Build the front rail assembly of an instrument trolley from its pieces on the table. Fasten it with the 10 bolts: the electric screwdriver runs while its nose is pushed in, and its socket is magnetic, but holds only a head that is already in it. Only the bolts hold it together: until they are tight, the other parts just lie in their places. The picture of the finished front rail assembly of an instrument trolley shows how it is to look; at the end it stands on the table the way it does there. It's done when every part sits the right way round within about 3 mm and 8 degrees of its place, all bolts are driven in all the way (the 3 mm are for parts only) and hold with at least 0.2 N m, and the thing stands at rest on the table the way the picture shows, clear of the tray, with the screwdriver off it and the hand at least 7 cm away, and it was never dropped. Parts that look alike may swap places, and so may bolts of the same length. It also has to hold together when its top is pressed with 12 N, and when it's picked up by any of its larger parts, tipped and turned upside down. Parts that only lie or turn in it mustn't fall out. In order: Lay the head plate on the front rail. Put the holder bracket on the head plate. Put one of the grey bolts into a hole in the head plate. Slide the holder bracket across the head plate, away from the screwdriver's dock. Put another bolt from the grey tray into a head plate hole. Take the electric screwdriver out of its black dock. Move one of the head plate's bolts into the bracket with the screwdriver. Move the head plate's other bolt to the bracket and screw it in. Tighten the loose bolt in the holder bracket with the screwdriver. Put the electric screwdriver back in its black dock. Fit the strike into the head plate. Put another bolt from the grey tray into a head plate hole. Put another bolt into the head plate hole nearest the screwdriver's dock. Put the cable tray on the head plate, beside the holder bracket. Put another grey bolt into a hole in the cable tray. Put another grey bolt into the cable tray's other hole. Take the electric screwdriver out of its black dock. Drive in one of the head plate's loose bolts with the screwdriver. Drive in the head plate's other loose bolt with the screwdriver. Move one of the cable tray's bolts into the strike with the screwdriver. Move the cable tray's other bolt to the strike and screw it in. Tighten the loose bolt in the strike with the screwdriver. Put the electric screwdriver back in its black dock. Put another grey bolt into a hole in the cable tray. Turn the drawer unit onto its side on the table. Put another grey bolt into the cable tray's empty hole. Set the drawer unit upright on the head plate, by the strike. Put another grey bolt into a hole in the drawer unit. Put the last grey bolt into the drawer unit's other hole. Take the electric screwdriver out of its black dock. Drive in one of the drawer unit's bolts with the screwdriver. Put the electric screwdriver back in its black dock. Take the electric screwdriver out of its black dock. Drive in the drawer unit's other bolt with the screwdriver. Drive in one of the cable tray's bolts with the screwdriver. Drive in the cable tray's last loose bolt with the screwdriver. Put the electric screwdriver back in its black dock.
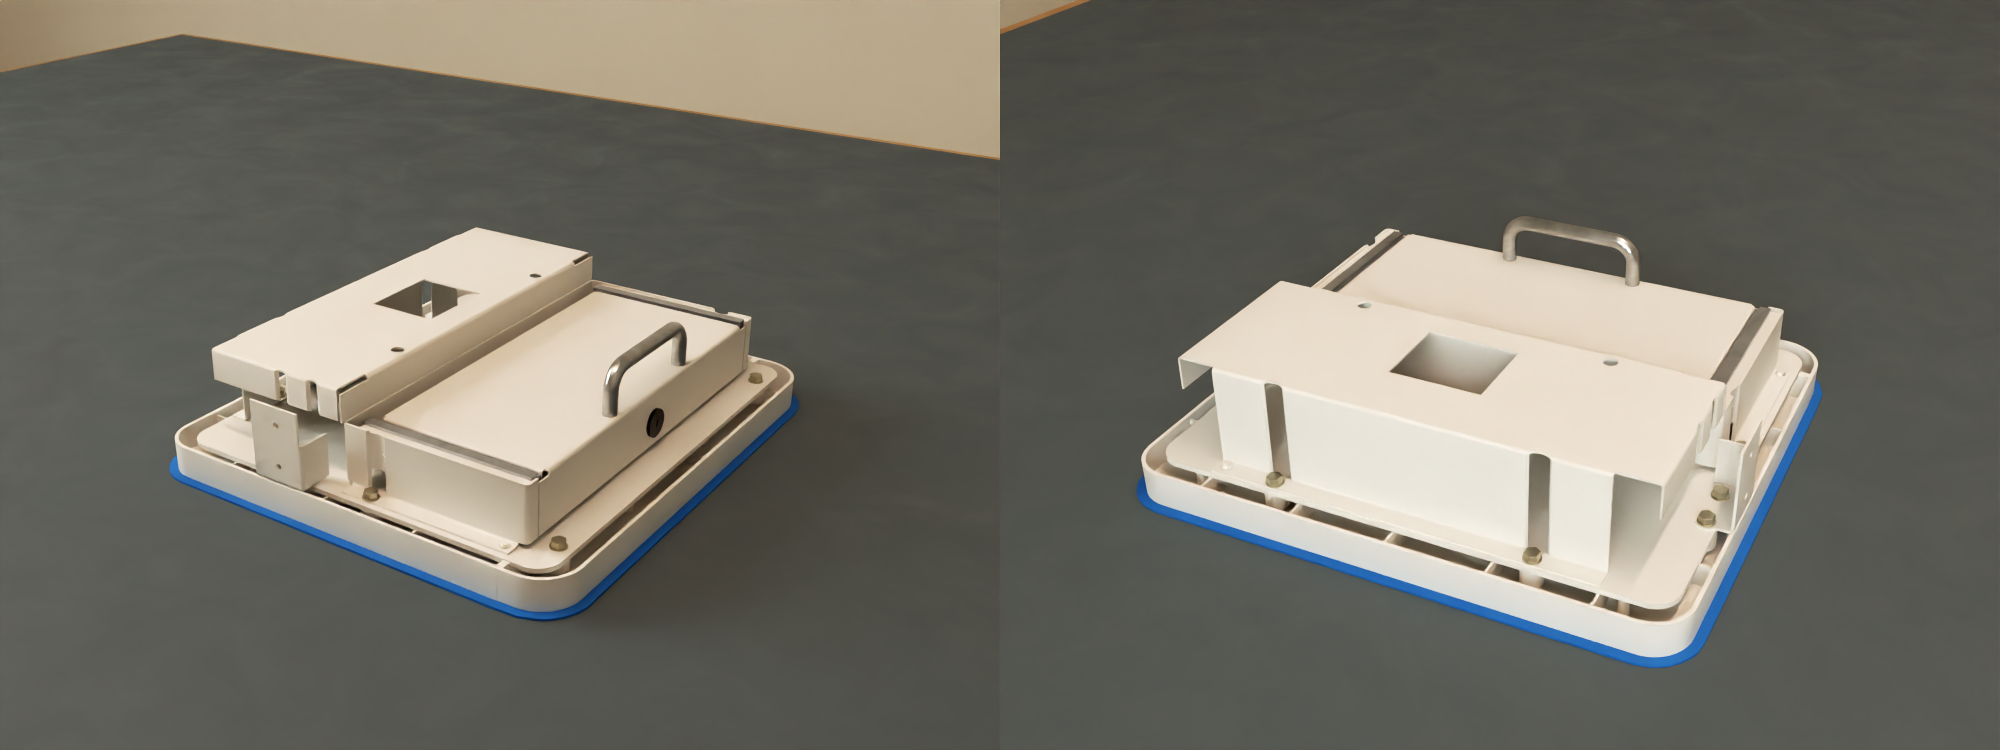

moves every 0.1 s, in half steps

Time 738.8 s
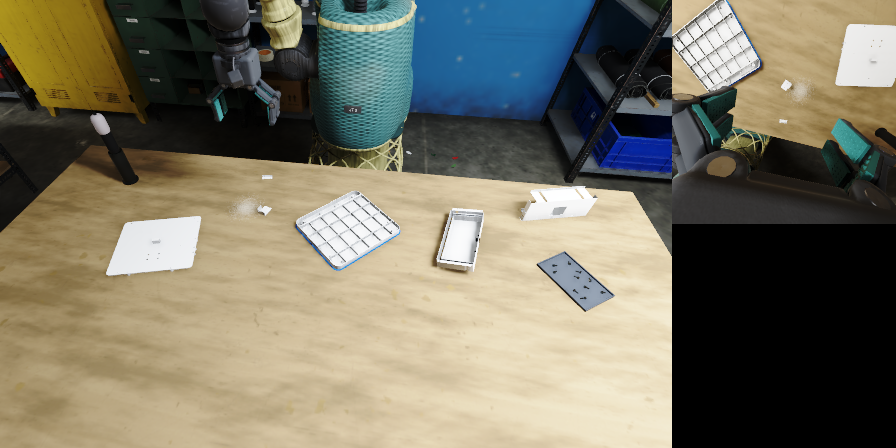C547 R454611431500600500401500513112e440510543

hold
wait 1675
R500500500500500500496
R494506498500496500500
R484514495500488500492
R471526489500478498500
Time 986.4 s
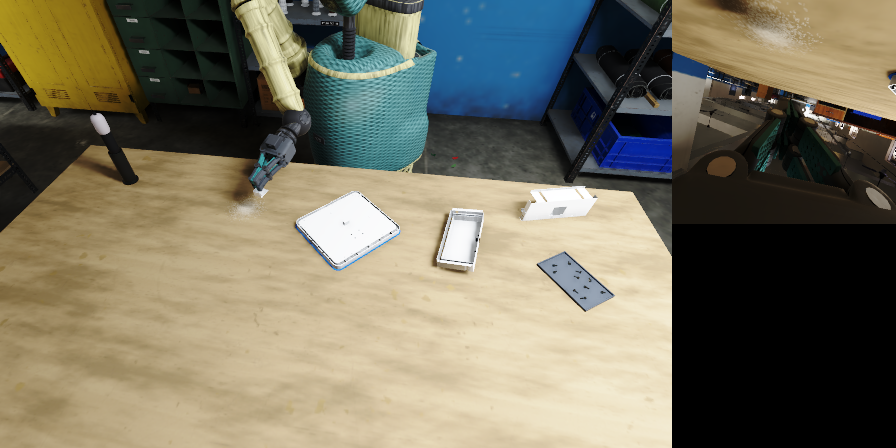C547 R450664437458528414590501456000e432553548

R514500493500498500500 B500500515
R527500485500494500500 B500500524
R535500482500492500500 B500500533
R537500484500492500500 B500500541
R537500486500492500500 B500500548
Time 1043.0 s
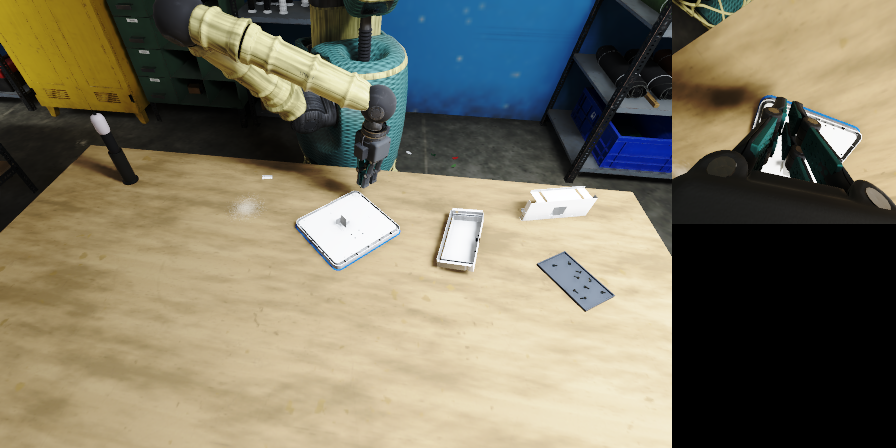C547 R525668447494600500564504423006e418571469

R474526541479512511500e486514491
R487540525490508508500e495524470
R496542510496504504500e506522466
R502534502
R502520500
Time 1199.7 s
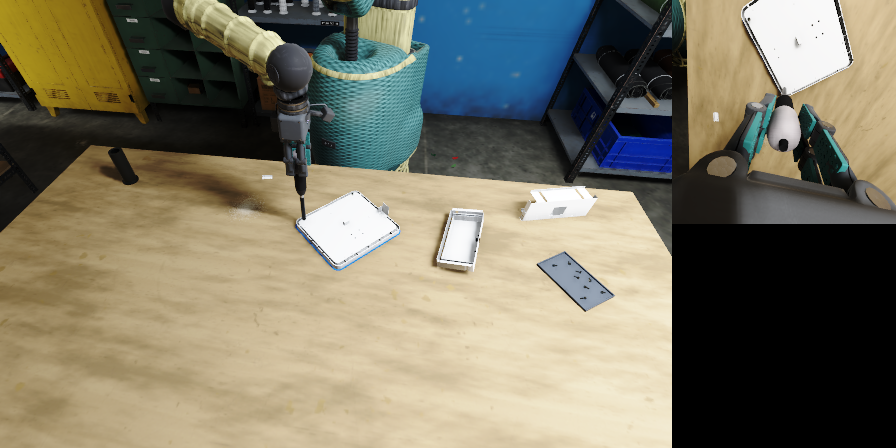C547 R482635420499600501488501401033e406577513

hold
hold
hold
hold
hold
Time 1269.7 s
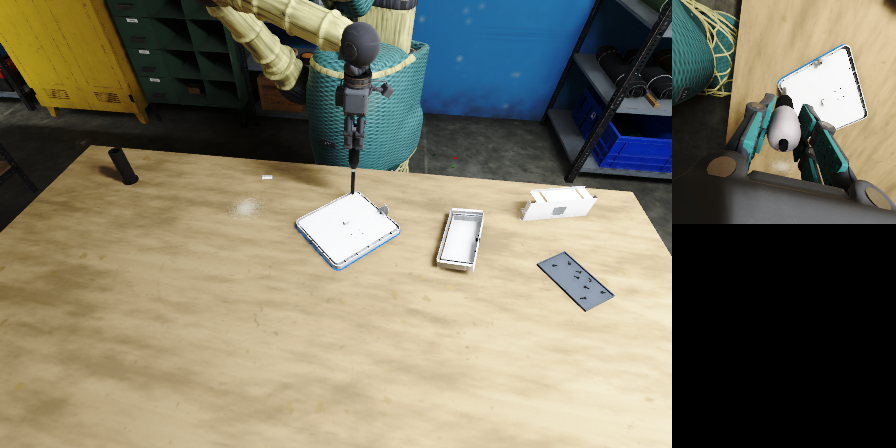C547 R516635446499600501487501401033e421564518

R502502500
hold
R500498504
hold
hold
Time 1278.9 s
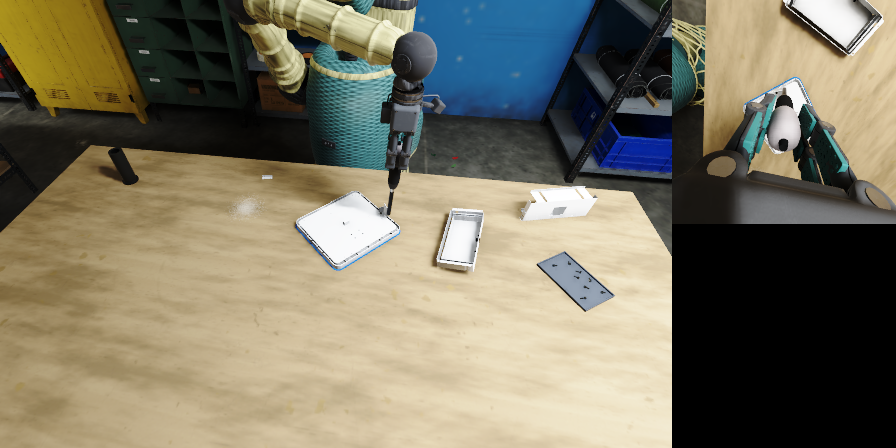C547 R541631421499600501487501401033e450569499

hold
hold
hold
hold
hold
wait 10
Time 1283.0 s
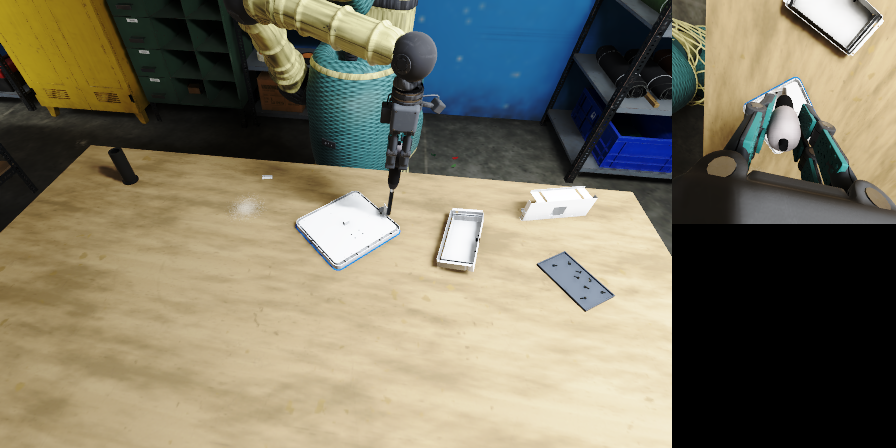C547 R540631421499600501487501401033e450569499

hold
hold
hold
hold
hold
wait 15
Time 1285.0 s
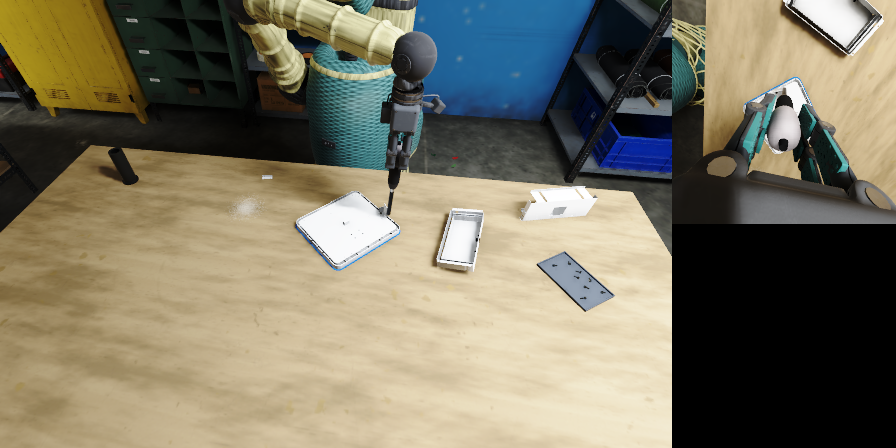C547 R540631421499600501487501401033e450569499

hold
hold
hold
hold
hold
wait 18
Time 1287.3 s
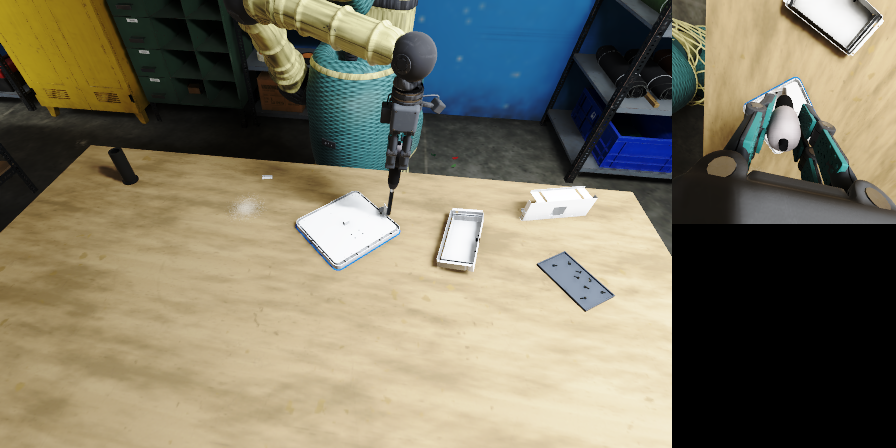C547 R540631421499600501487501401033e450569499

hold
hold
hold
hold
hold
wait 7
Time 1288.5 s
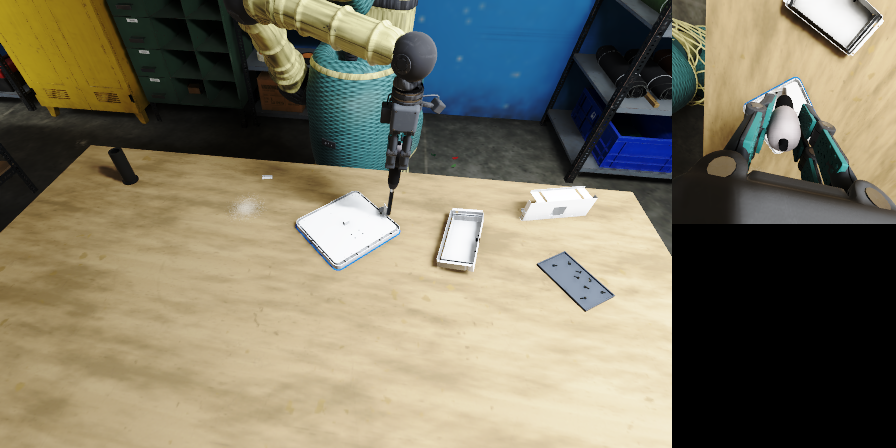C547 R540631421499600501487501401033e450569499

hold
hold
hold
hold
hold
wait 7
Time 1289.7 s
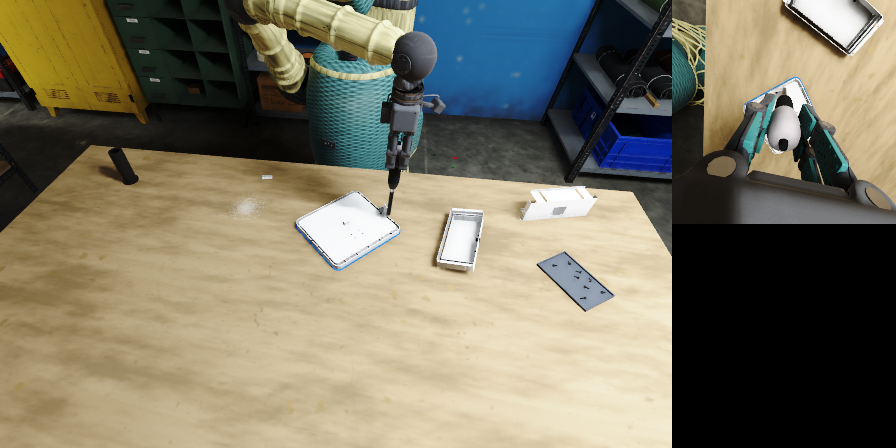C547 R540631421499600501487501401033e450569499

hold
hold
hold
hold
hold
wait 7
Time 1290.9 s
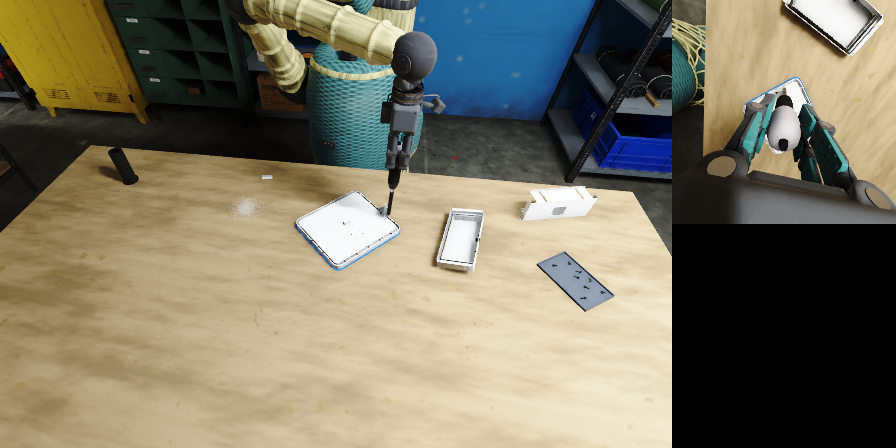C547 R540631421499600501487501401033e450569499

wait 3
R498502500
R494508498e492508494
R492512498
R494512498
R498508500
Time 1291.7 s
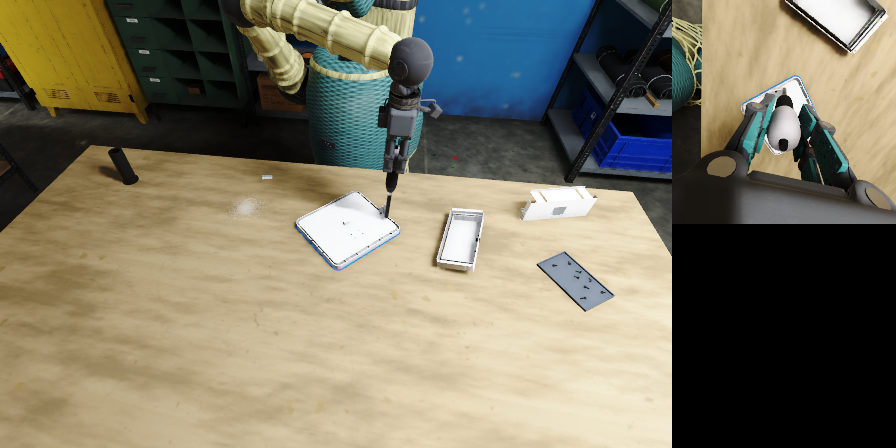C547 R539633421499600501487501401033e448571498

R500504500
R500502500
hold
hold
hold
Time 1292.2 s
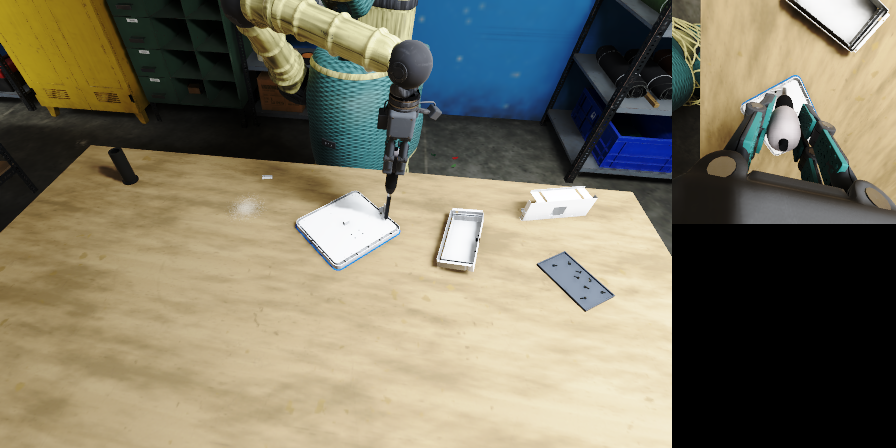C547 R539634421499600501487500401033e448571498

hold
hold
hold
hold
R500498500
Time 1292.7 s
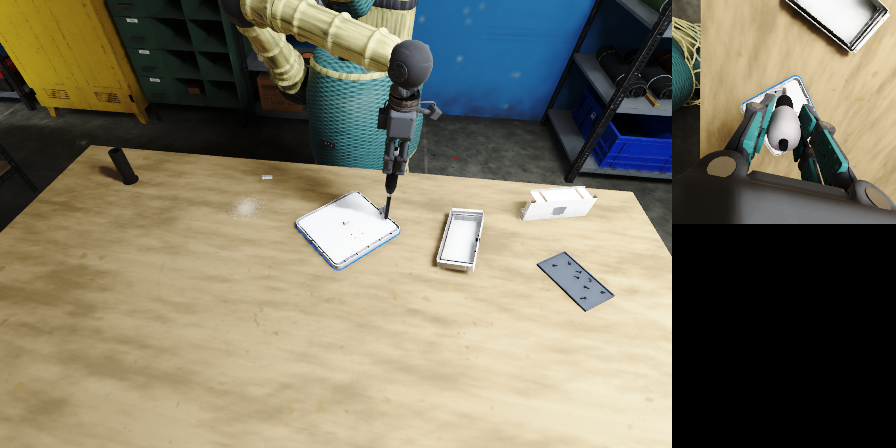C547 R539634421499600501487500401033e448571498

R498494500
R498490500
R498490502
R498494506
R496498508
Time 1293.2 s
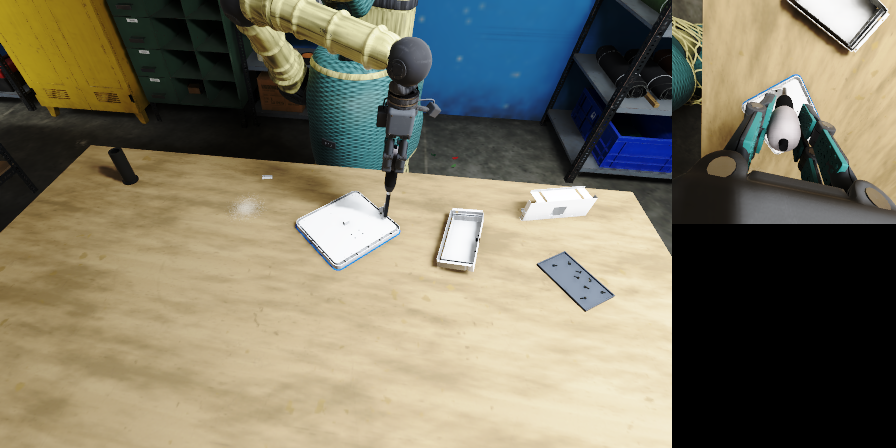C547 R538633421499600501487500401033e448570499

R496498508
R496500506
R498500506
R498498504
hold
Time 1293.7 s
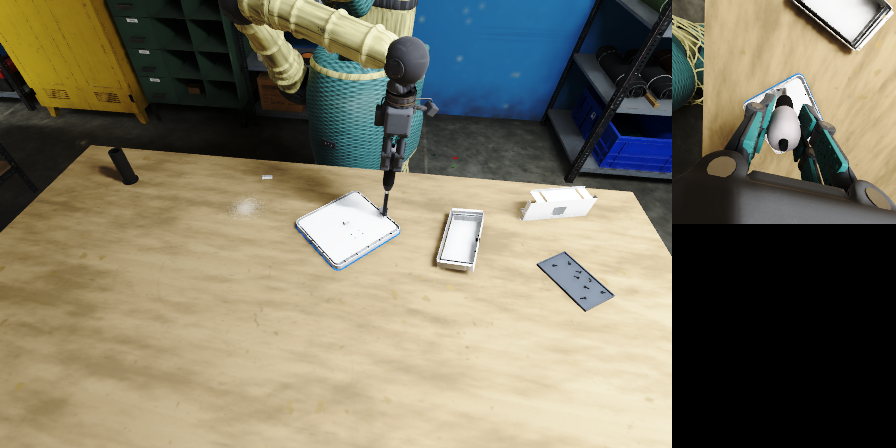C547 R538633423499600501487500401033e446570500

hold
hold
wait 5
R500500500
hold
R500500502
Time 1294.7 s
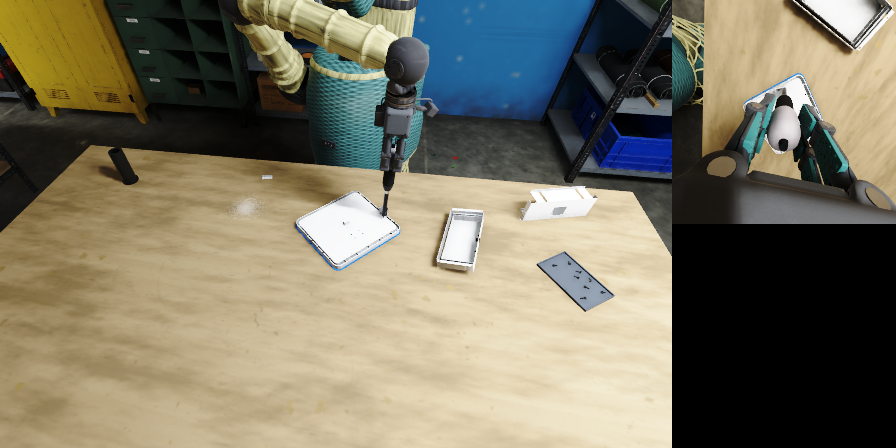C547 R538633422499600501487501401033e446570500

R500500502
hold
R500500500
hold
R500500502
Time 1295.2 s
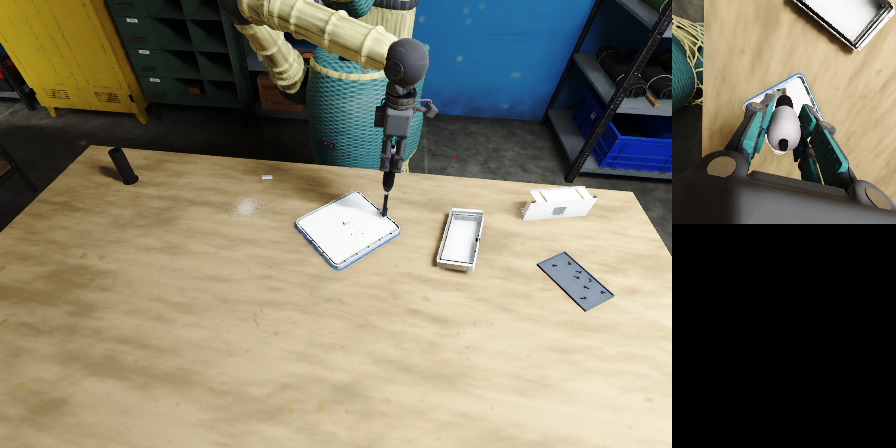C547 R538634423499600501487501401033e446570500

hold
hold
hold
hold
hold
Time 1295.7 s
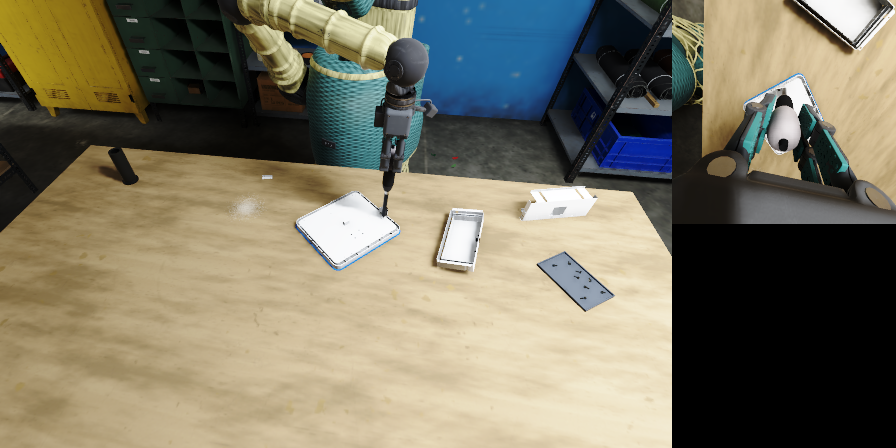C547 R537634423499600500487500401033e446570500

hold
hold
hold
R502500500
R504500502
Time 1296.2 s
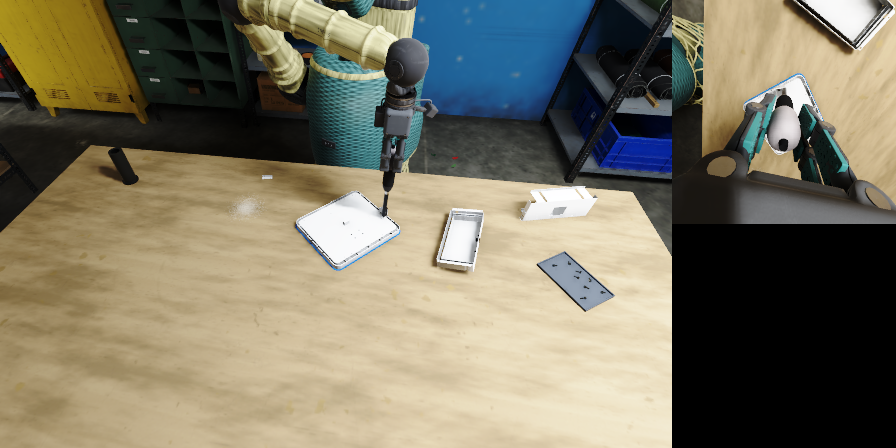C547 R538634423499600501487500401033e446570500

R506502502
R506504502
R504506502
hold
R502506500
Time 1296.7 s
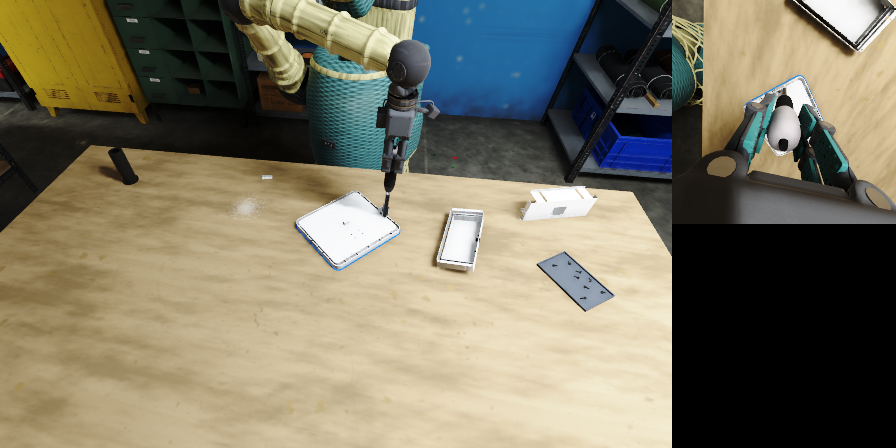C547 R539635423499600501487500401033e447570500

R500500500
hold
hold
hold
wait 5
R502502500
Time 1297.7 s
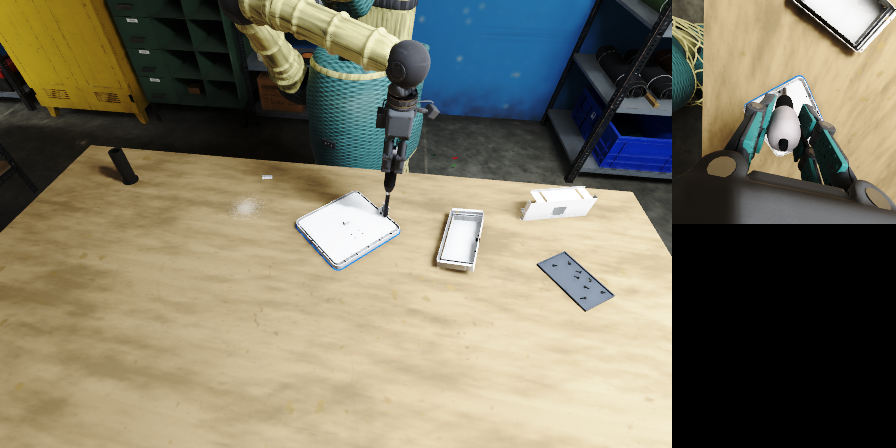C547 R539635423499600500487500401033e447570500

R500504500
R500508500
R500510500
R500510500
hold
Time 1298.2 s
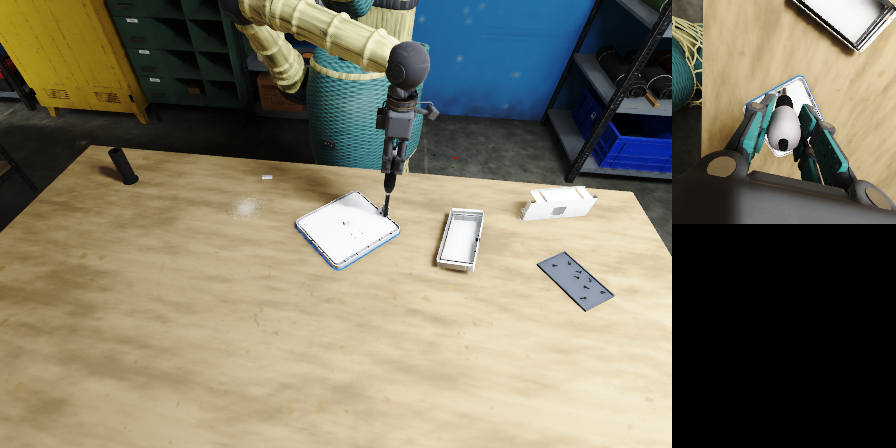C547 R539636423499600500487500401033e447570500

R500508500
R502508500
hold
hold
R500508502
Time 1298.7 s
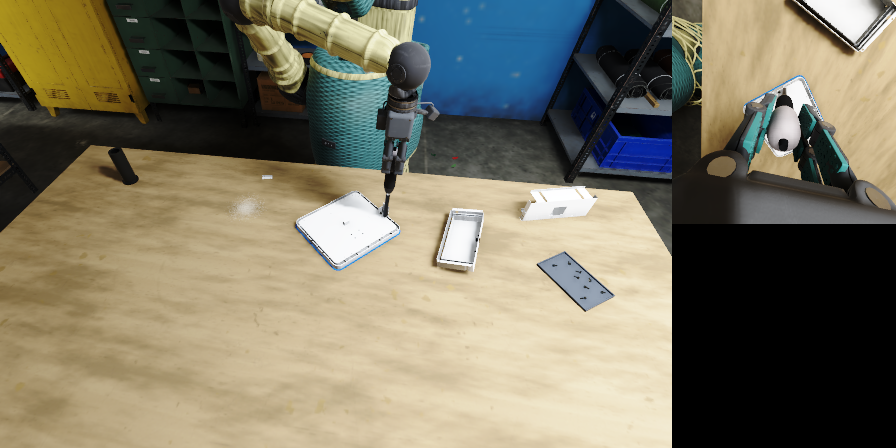C547 R539636423499600500487500401033e447570500

R498508500
hold
hold
R500508502
R500508502
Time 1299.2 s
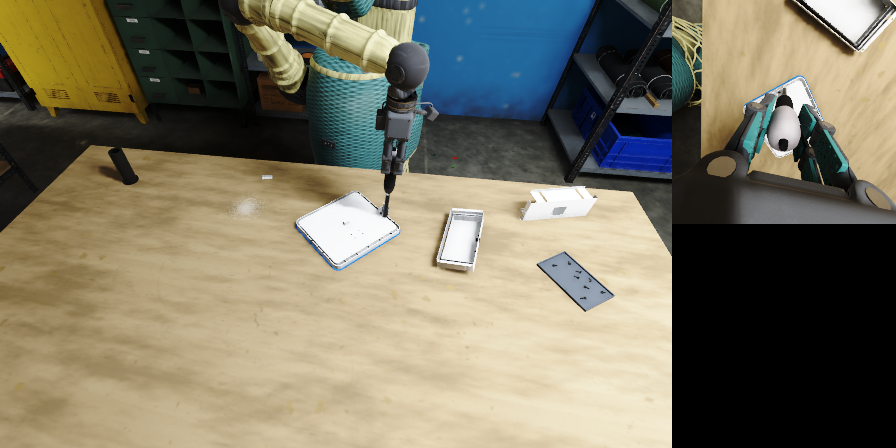C547 R538636423499600500487500401033e446570500

hold
hold
R500508500
R500508500
hold
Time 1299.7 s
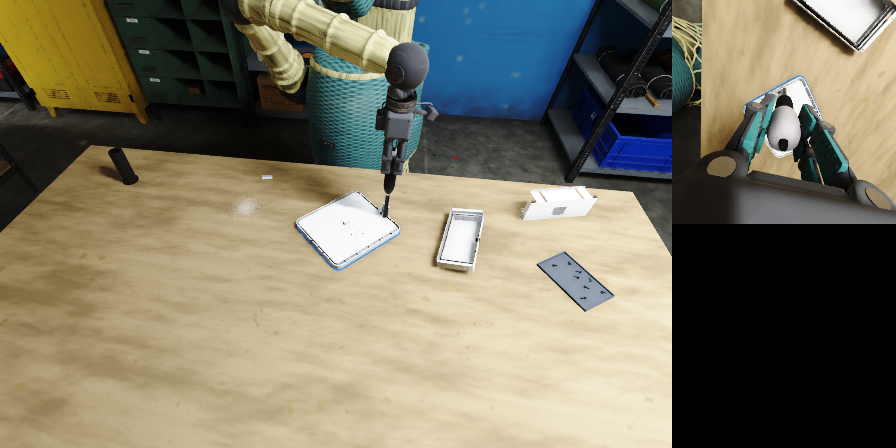C547 R538636423499600500487500401033e446570500

hold
hold
hold
hold
hold
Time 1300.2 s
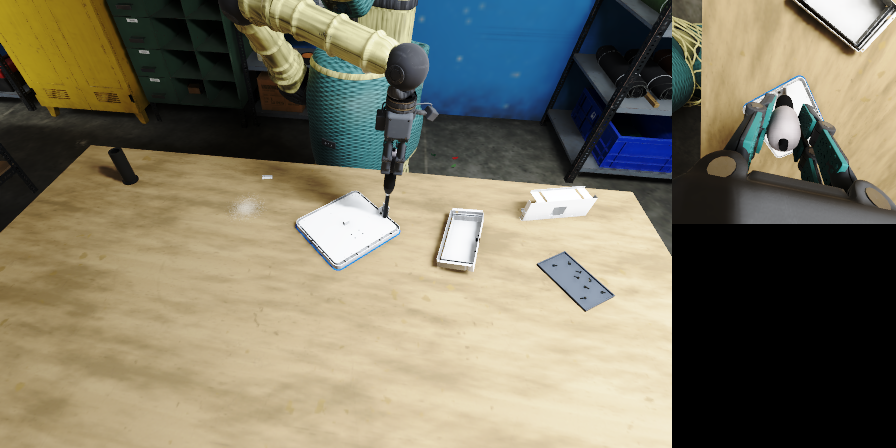C547 R538637423499600500487500401033e446570500

hold
R500506498
hold
hold
hold
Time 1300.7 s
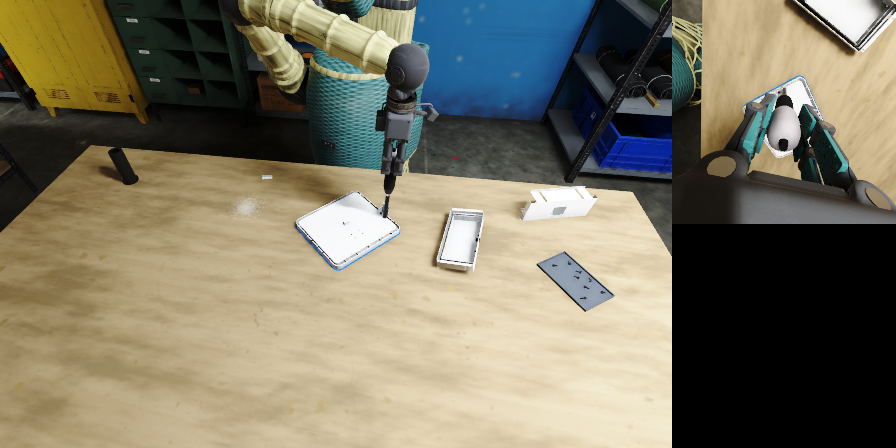C547 R538637423499600501487501401033e446570500

hold
R500506500
hold
hold
hold
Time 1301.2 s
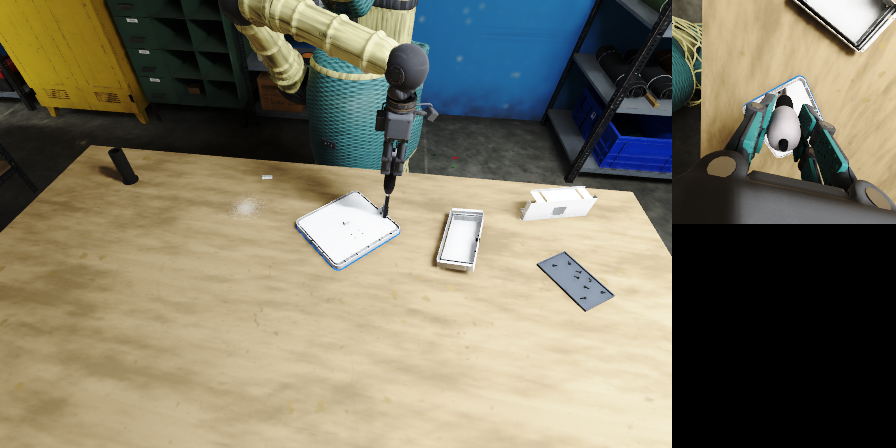C547 R538637423499600501487500401033e446570500

hold
hold
hold
hold
hold
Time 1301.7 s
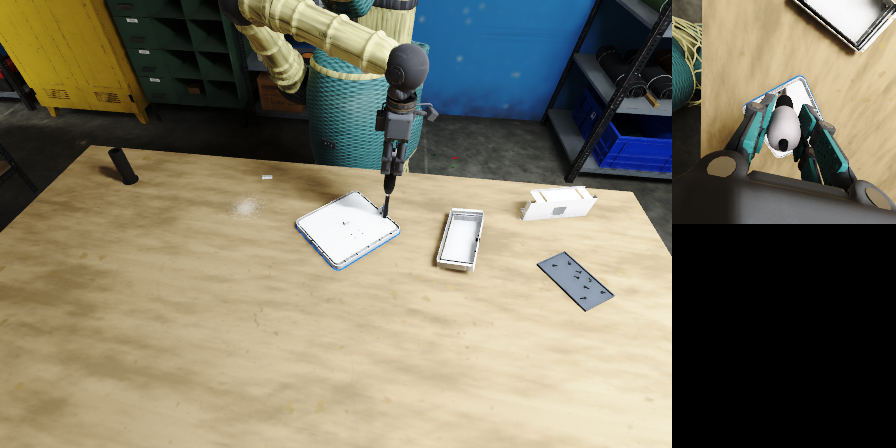C547 R538637423499600501487500401033e446570500

hold
R500504500
R498484500e498500498
R498464500
R498468500
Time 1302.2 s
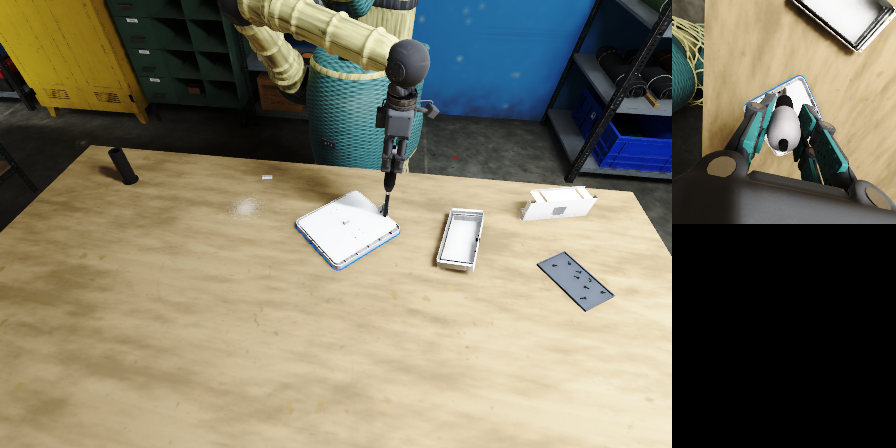C547 R538634423499600501487501401033e446570500

R498482502
hold
hold
hold
hold
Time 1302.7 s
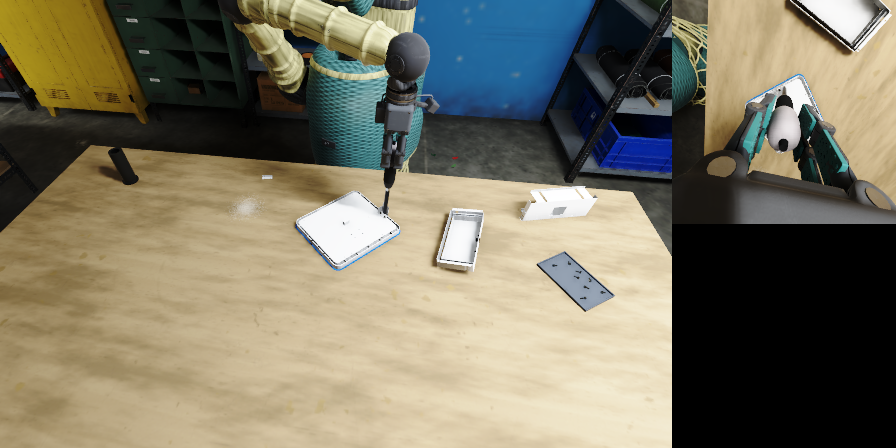C547 R538631423499600501487501401033e446569500

hold
hold
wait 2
R500500500
R500504500
R502508500
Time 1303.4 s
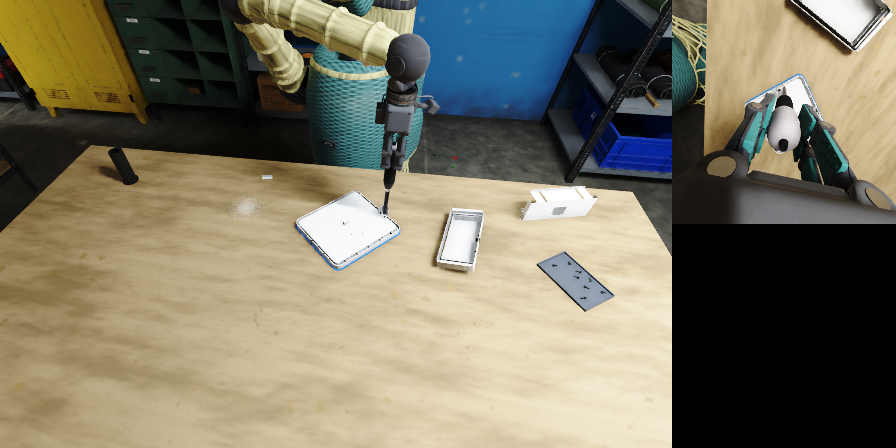C547 R538632423499600501487500401033e446569500

R502510502
R502508502
R502508502
R502506500
R502506500
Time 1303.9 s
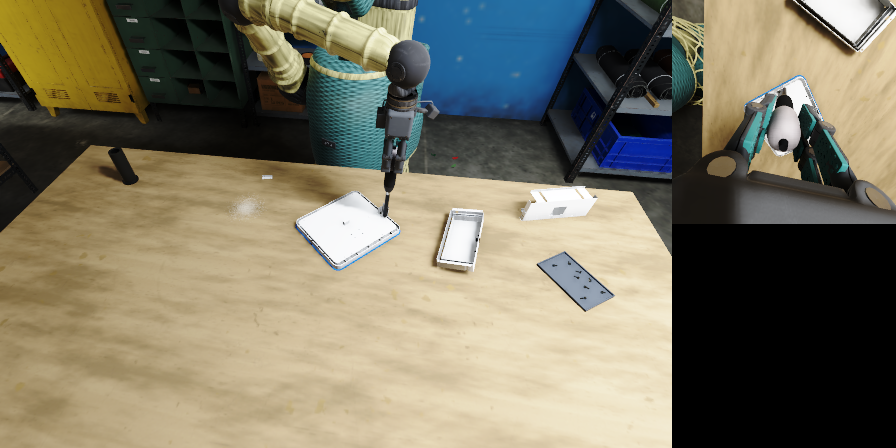C547 R539635423499600501487501401033e446570500

hold
R500502502
R500502500
R500502500
R500502500500498500500
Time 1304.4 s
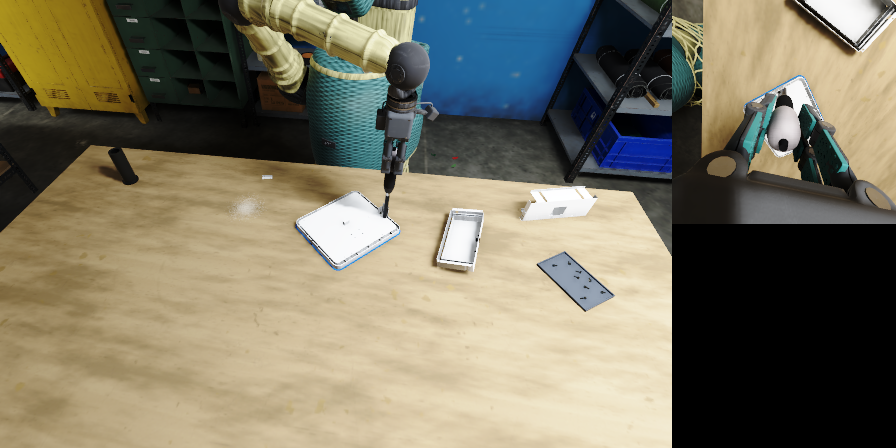C547 R538636423499600501487501401033e446570500

R500502500500494500500
R500502500500492500500
R500504500500490500500
hold
hold
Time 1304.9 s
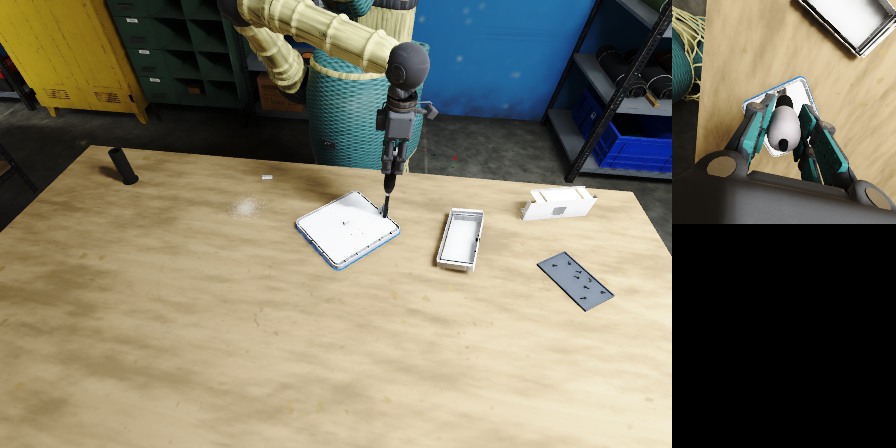C547 R538636423499600501493500400033e446571499

hold
hold
hold
hold
hold
